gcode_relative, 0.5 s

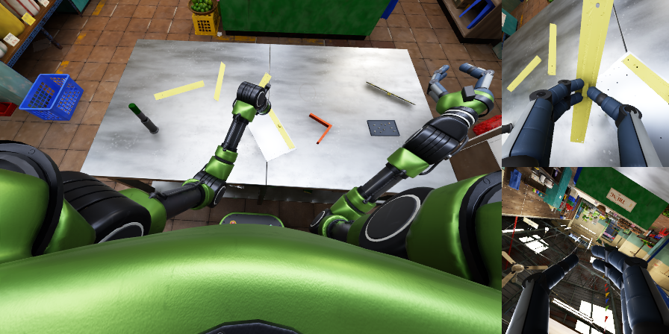R 529 -518 1212, 98 -18 -2, 14 81 -56, 19, tips 0 -19 146, 12 17 147, -12 17 147. L 653 26 910, 66 27 -70, -18 -85 -49, 4, tips 0 11 145, 12 -11 147, -12 -10 147. Base. Camera 89 2 1559, 36 2 -93, 6 -100 0

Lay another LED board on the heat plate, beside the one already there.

T1 G91 G1 X0.0 Y-0.3 Z-0.1 A0.0 B0.0 C0.0 S19.2
T2 G91 G1 X19.3 Y-33.6 Z-35.2 A-13.4 B15.3 C18.7 S0.0
